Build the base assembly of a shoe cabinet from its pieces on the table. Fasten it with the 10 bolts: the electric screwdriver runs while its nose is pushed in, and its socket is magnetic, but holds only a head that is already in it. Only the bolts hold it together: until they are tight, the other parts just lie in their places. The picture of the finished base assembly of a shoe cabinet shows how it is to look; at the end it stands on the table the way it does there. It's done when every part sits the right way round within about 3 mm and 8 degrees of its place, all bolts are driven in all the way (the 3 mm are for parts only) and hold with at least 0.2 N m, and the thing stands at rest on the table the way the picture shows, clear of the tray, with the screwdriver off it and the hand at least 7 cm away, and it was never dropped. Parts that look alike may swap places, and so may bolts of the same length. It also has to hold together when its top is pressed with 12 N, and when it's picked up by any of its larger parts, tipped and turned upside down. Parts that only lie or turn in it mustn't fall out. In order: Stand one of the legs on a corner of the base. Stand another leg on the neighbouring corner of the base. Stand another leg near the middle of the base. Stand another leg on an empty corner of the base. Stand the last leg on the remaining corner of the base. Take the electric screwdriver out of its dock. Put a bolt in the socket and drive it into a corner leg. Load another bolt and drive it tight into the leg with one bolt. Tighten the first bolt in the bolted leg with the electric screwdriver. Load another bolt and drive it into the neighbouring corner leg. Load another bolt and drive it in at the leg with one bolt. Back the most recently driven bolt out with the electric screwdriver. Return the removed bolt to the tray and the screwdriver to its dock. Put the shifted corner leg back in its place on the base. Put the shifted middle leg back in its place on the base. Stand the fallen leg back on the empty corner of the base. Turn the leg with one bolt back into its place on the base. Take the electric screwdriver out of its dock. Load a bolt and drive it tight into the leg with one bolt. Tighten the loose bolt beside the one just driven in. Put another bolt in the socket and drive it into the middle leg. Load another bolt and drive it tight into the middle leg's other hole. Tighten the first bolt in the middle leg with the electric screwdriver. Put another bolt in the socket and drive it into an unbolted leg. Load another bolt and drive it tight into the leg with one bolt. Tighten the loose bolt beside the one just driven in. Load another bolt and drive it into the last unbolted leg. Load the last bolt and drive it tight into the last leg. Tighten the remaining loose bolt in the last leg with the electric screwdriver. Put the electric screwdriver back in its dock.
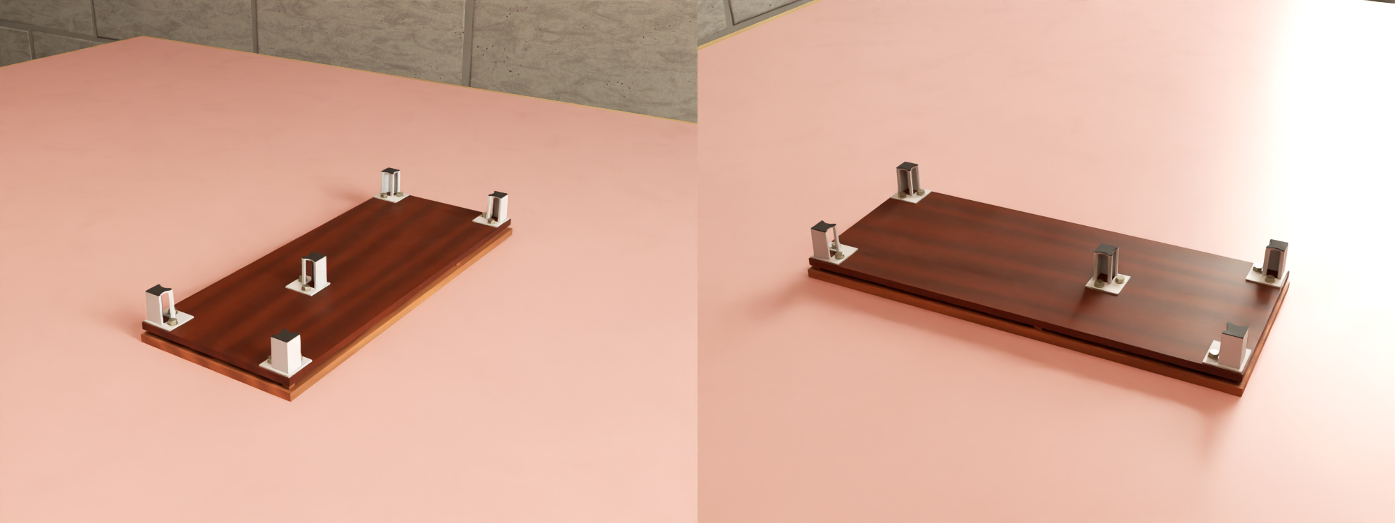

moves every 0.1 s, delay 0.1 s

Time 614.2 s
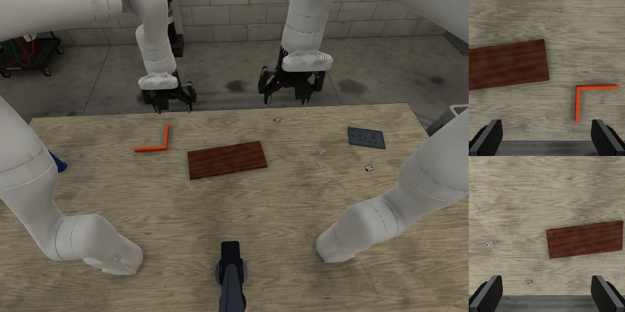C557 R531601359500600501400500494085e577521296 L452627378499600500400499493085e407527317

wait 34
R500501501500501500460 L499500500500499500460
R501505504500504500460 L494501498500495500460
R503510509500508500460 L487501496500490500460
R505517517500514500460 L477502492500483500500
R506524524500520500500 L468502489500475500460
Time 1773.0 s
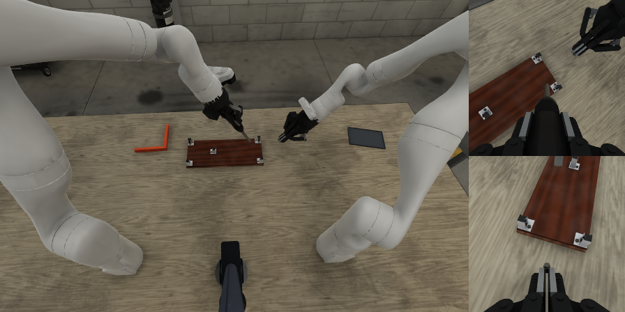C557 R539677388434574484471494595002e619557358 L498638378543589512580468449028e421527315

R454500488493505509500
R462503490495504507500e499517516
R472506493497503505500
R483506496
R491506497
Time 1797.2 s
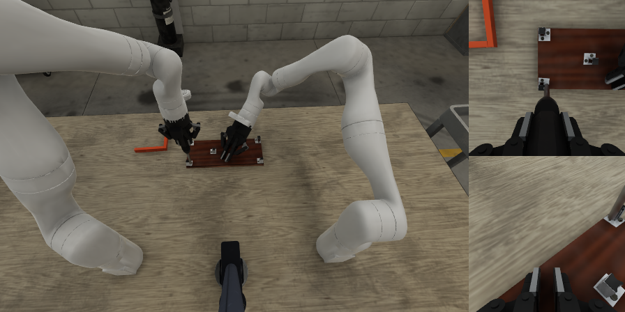C557 R489690375453562437420499560013e574589389 L455656370501600504600499506028e427527313

hold
hold
hold
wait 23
L500501500
L499503500
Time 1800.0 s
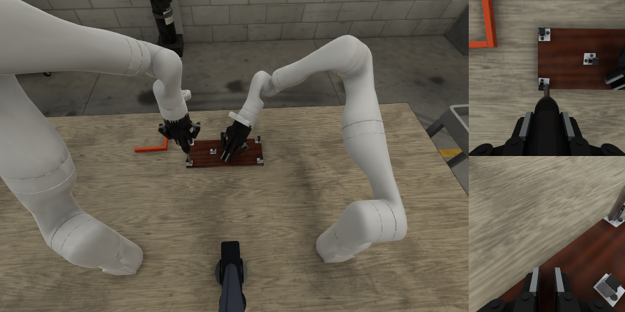C557 R489690375453562437420499560013e574589389 L455656370501600504600499506028e427527313

L499505499
L499506499
hold
L499505499
L498504499
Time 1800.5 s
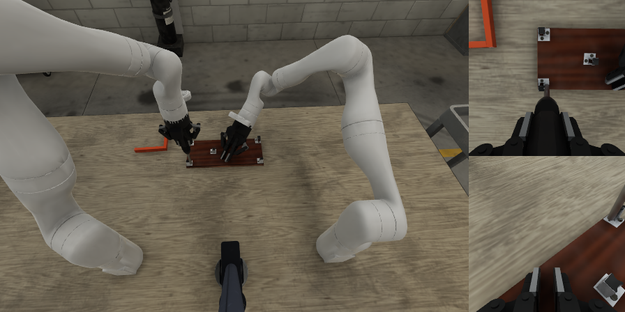C557 R489690375453562437420499560013e574589389 L455657370501600505600498506028e427527313

hold
L499503498
hold
L500503499
L500504499
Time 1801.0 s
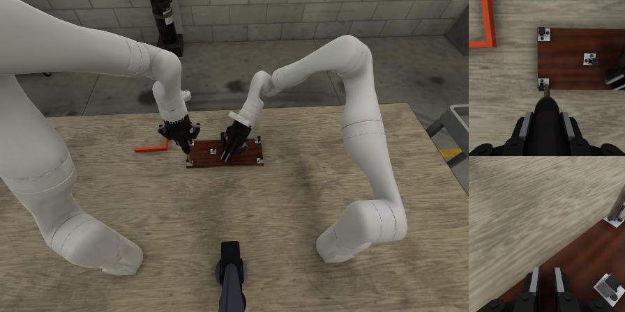C557 R489690375453562437420499560013e574589389 L455657370501600505600498506028e427527313

L500504499
hold
hold
hold
L499504499
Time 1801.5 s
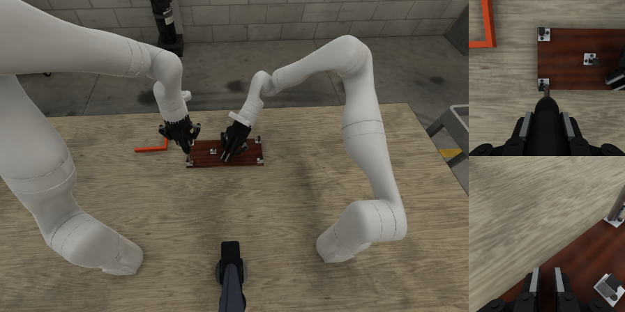C557 R489690375453562437420499560013e574589389 L455657370501600505600499506028e427527313

hold
L499502499
L500499500
L500499500
L500500500
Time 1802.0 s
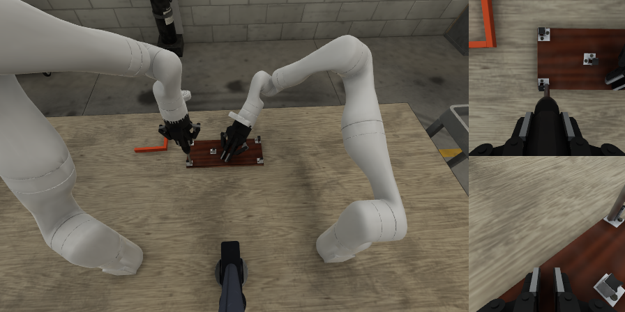C557 R489690375453562437420499560013e574589389 L455656370501600505600498506028e427527313

hold
hold
hold
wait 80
L500501499
L499503499
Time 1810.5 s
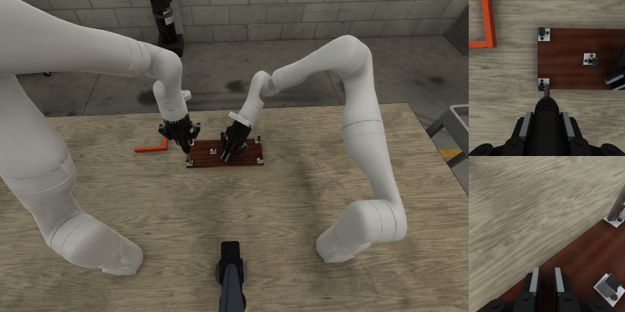C557 R489690375453562437420499560013e574589389 L455656370501600505600498506028e427527313

L499505498
L499505499
L499505499
hold
hold
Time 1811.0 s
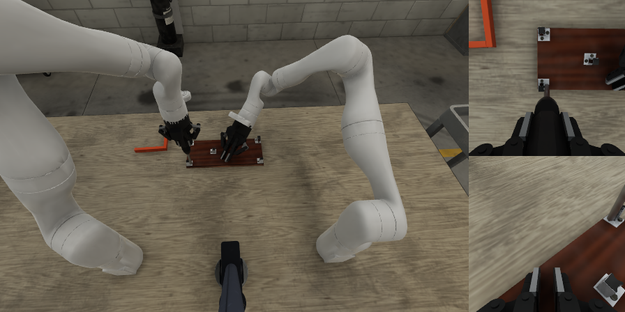C557 R489690375453562437420499560013e574589389 L455657370501600505600498506028e427527313

hold
hold
hold
hold
hold
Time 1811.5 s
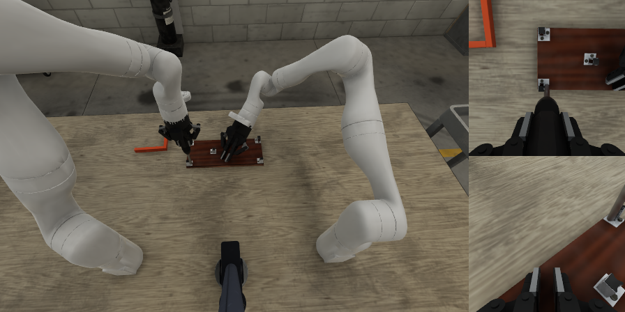C557 R489690375453562437420499560013e574589389 L455657370501600505600498506028e427527313

hold
hold
L500504499
hold
hold
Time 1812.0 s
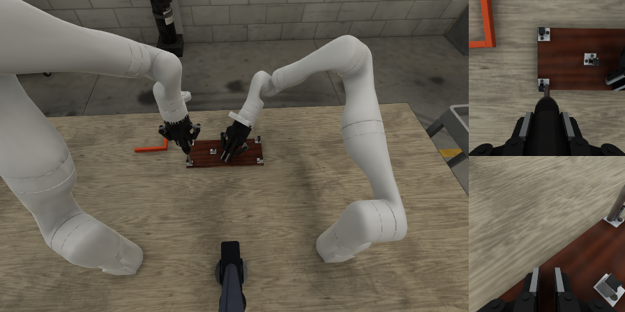C557 R489690375453562437420499560013e574589389 L455657370501600505600498506028e427527313

L499504499
hold
hold
hold
hold
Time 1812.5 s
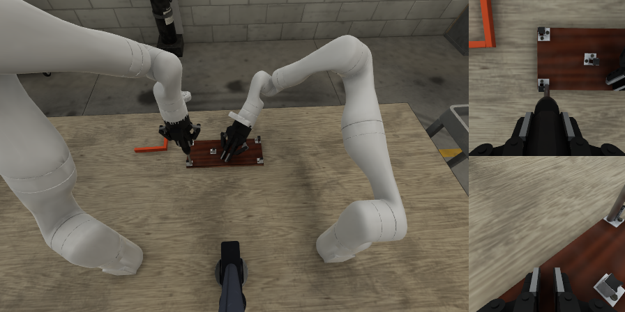C557 R489690375453562437420499560013e574589389 L455657370501600505600498506028e427527313

hold
hold
L499504499
hold
hold
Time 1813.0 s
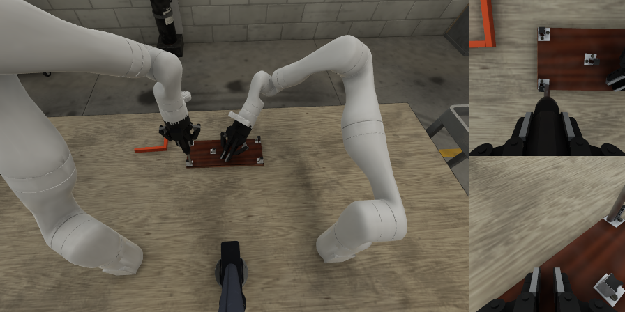C557 R489690375453562437420499560013e574589389 L455657370501600505600498507028e427527313

hold
hold
hold
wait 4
L500501500
L500498500
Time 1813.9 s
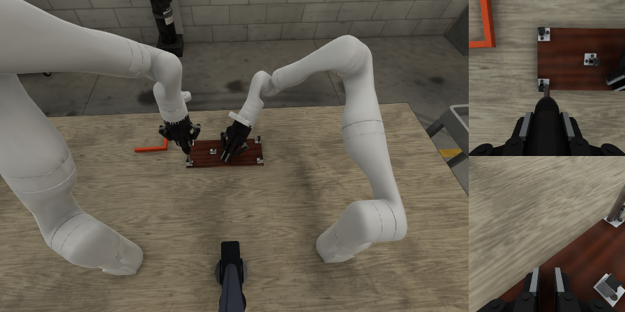C557 R489690375453562437420499560013e574589389 L455657370501600505600498506028e427527313

L500499500
L500500500
hold
hold
hold
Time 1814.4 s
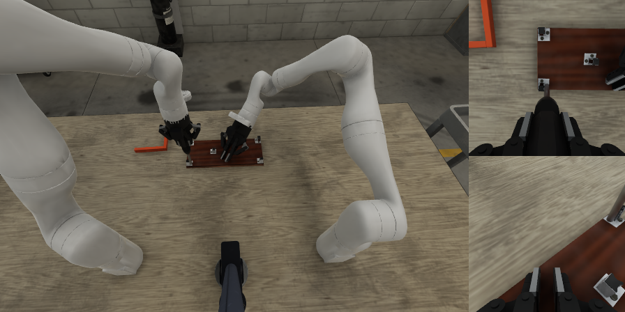C557 R489690375453562437420499560013e574589389 L455657371501600504600499506028e427527313

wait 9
L500499500
L500498500
L500496500
L500493500
L501490500
L502490500
L501490500
L500489502
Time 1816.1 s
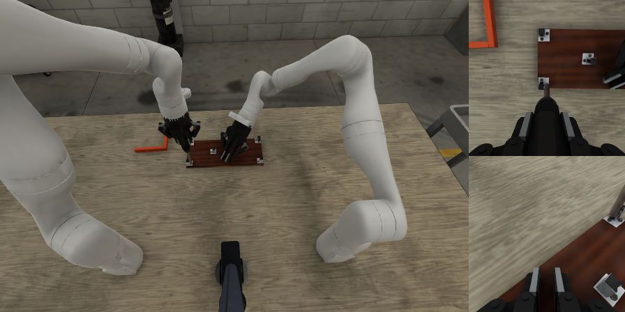C557 R489690375453562437420499560013e574589389 L455654370501600504600499506028e426526311

L498490504
L496491506
L494494507
L493496507
L494498505
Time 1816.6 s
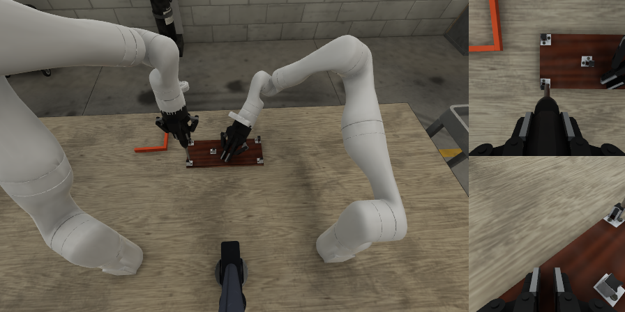C557 R489690375453562437420499560013e574589389 L454649373501600504600499506028e425526310

L496498503
hold
hold
hold
hold
hold
